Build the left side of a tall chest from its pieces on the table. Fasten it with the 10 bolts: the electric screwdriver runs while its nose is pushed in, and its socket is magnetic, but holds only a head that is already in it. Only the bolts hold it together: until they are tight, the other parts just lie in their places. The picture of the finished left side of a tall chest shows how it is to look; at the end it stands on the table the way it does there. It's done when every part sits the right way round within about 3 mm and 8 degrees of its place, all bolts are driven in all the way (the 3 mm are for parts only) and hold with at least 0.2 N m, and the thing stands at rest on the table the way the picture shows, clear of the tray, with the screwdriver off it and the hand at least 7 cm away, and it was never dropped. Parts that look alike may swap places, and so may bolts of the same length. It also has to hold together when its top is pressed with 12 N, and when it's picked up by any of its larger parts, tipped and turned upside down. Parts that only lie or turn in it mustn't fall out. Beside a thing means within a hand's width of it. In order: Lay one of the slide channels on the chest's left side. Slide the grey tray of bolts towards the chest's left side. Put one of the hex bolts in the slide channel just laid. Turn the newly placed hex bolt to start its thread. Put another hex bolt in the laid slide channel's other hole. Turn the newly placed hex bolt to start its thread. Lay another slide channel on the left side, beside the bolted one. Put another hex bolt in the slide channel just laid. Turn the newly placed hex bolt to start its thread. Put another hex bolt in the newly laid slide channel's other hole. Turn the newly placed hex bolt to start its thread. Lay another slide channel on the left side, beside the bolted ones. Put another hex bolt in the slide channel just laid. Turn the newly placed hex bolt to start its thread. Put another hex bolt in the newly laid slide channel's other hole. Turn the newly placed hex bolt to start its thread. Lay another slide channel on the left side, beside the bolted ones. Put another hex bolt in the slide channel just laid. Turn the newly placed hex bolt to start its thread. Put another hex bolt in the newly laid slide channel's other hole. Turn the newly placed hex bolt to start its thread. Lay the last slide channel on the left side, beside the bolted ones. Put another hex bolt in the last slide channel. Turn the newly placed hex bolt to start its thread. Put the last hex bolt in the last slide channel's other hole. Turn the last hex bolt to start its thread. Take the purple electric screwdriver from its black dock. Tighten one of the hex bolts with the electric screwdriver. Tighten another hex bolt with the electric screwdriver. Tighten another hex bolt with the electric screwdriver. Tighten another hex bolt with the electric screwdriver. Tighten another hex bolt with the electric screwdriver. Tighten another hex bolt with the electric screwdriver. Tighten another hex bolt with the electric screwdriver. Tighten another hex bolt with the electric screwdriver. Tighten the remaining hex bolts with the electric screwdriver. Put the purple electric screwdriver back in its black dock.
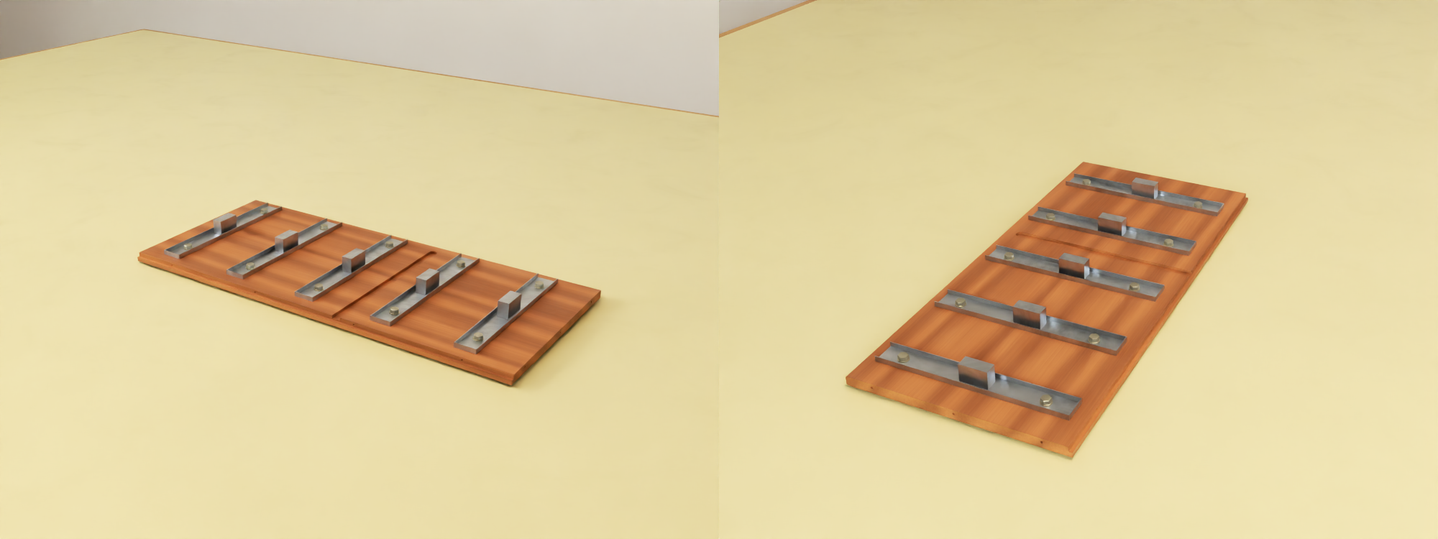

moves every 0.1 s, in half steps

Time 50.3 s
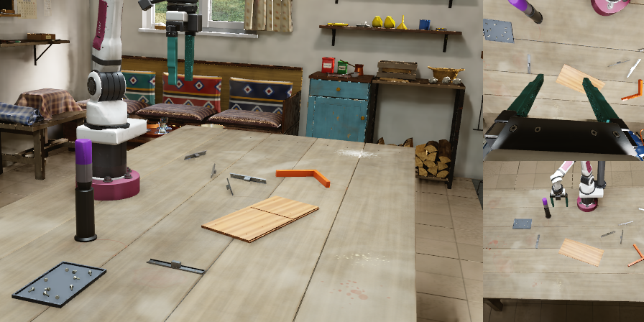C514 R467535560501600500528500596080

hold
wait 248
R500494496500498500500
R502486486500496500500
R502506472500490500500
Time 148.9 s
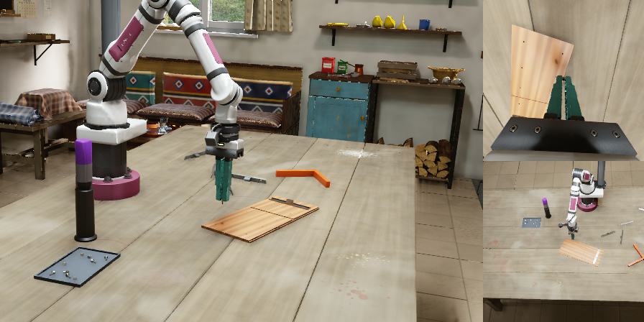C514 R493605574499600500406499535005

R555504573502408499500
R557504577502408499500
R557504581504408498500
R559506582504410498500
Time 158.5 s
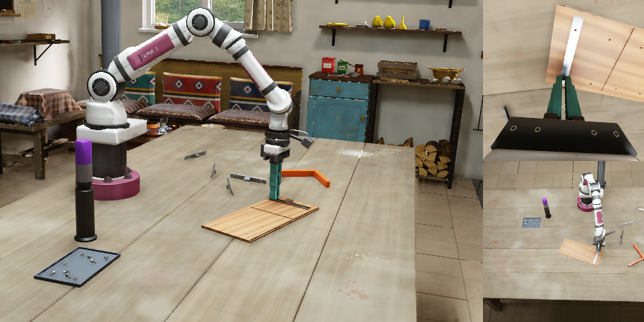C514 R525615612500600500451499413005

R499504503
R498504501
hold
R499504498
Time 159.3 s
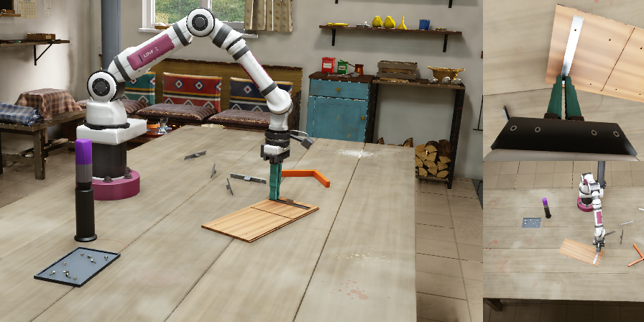C514 R525616612500600500451500413004

R503504501
hold
hold
hold
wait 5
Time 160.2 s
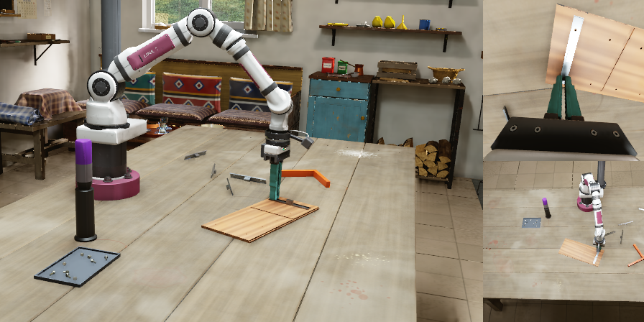C514 R525616612499600500451499413004

R503504501500514500500
R500504500500554500500
R500504500501588497500
R500504500501602497500
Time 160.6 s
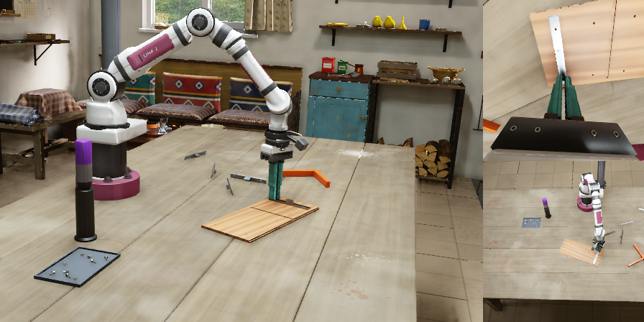C514 R525616612500600501417500444004

R500504500500604500500
R500504500500604500500
R501504502500604500500
R500504500500606500500
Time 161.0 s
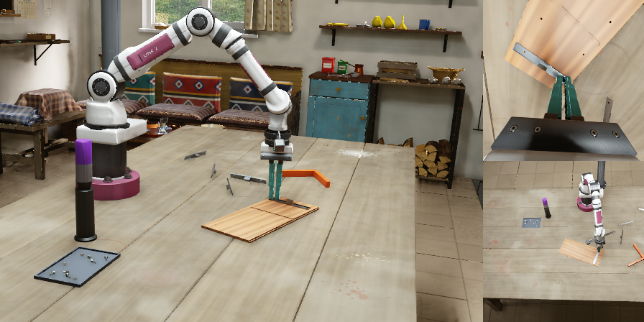C514 R525616611500600500402500519004

R500504500500606500500
R500504500500604500500
R500504500500604500500
R500504500502606499500
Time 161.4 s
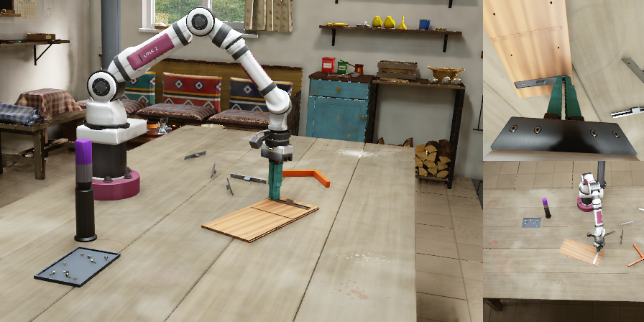C514 R525616611501600500444500583004

R500504500502606499500
R500504500500604500500
R500504500500604500500
R500504500500604500500
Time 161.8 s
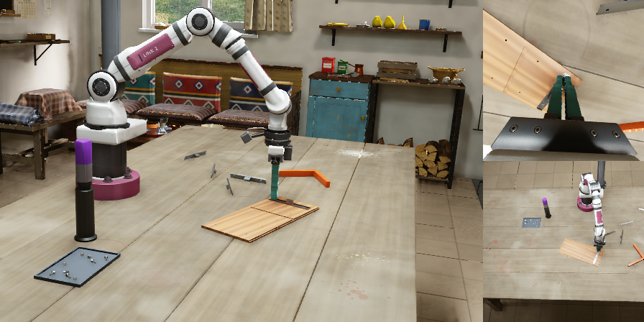C514 R525616611501600500520500598004

R500504500500606500500
R500504500500606500500
R500504500500604500500
R500504500500604500500
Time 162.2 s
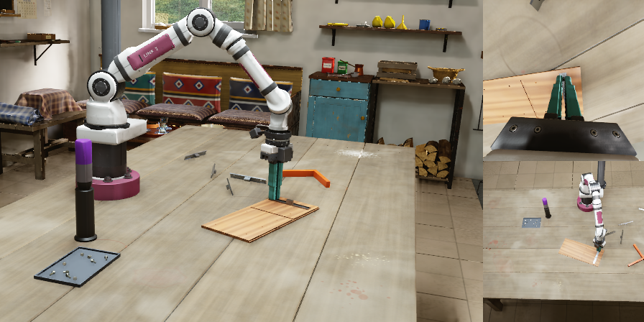C514 R525616611500600499584500555004

R500504500500606500500
R500504500499606498500
R500504500499604498500
R500504500502604499500
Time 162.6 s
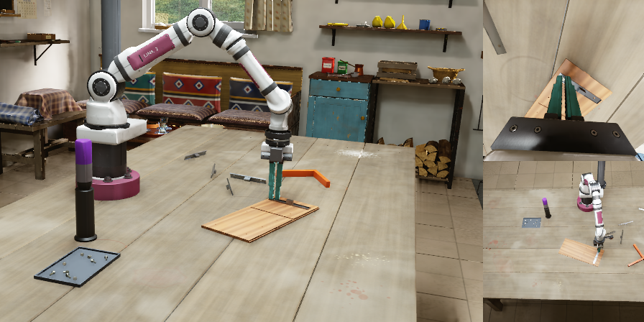C514 R525616611500600499598500479004

R500504500502604499500
R500504500500606500500
R498504501500606500500
R498504501500604500500
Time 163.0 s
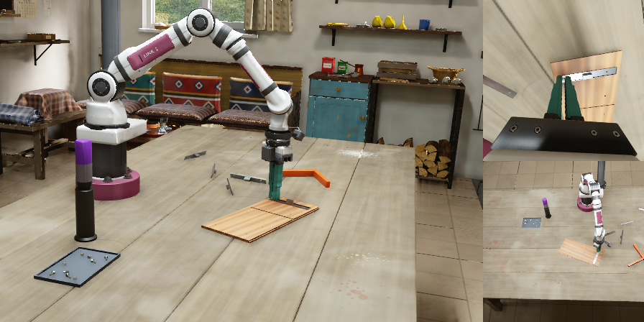C514 R525616611500600500554500416004

R498504501500604500500
R498504501500606500500
R498504501500592500500
R498504501501552502500
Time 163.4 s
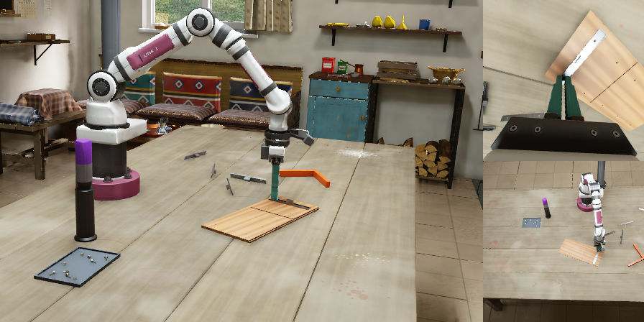C514 R525616612500600500487500401004

R498504501501518502500
hold
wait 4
R498502501500500500515
R498500501500500500507
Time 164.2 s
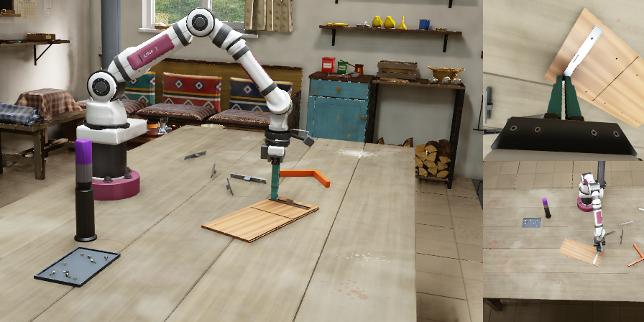C514 R525616612500600500484500401004

hold
hold
hold
hold
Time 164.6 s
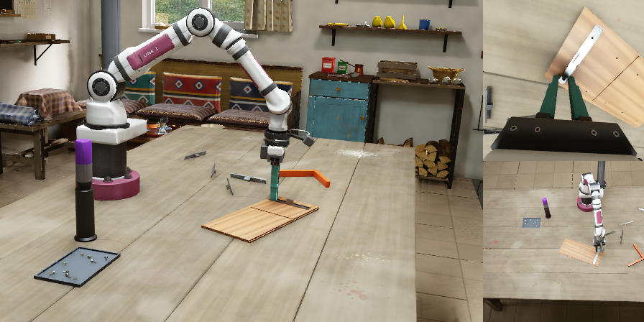C514 R525616612500600500484500401013

R500500500500498500500
R502500499500466500500
R502500499500422500500
R500500500500398500500
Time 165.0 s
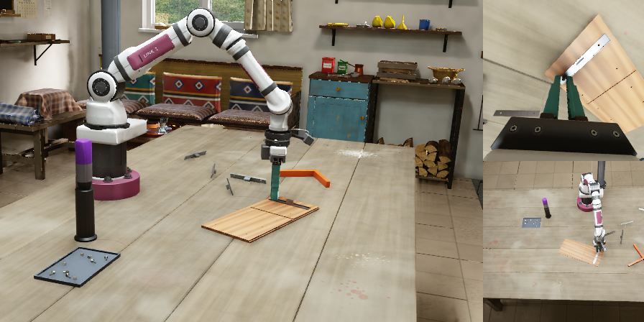C514 R525616611500600500512500401011

R500500500500392500500
R500500500500390500500
R500500500500390500500
R500500500500390500500
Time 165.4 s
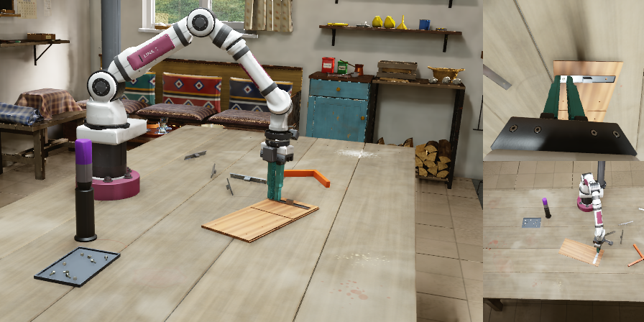C514 R525616611500600499582500443011

R500500500500390500500
R500500500500390500500
R500500500500390500500
R500500500500390500500
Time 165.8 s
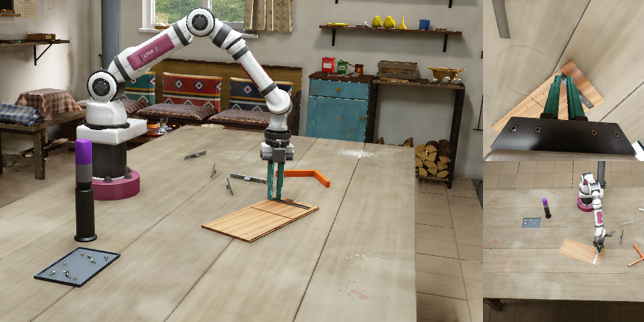C514 R525616611501600499597499523011

R500500500499390503500
R500500500498390501500
R500500500500390500500
R500500500500392500500
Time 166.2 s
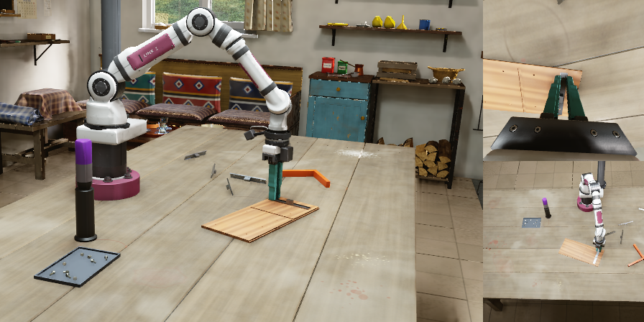C514 R525616611501600499557500582011

R500502500500392500500
R500500500500390500500
R498500501498390501500
R500500500498390501500
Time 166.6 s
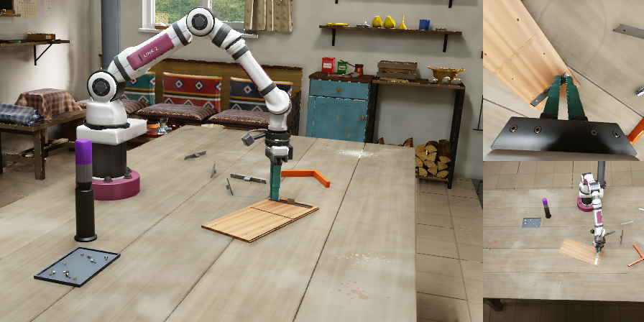C514 R526616611501600500478500598011

R500500500500390500500
R500500500500424500500
R500500500500468500488
hold
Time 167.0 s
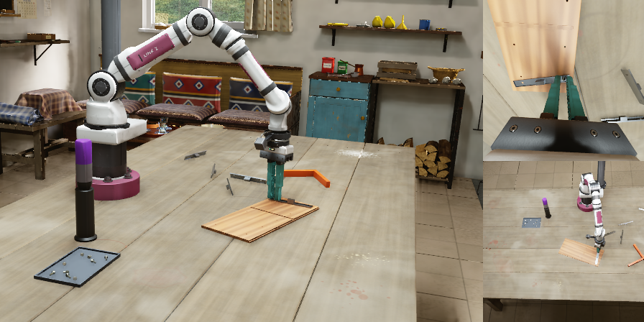C514 R526616611501600500422500563009

hold
hold
hold
hold
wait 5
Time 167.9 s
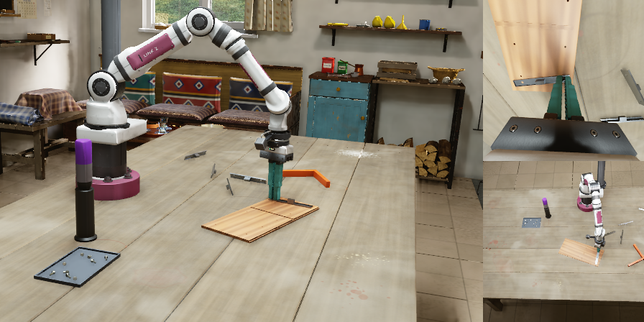C514 R526616611501600501422500563005

R500502500500516500500
R500502500500554500500
R500504500500586500500
R500504500500600500500
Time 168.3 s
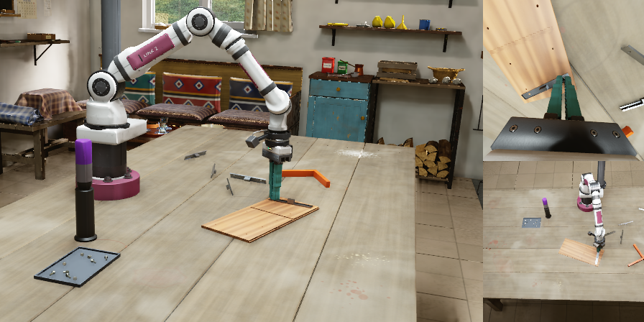C514 R526616611501600500459500591005

R500504500500600500500
R500504500503600501500
R500504500503600501500
R500504500500602500500
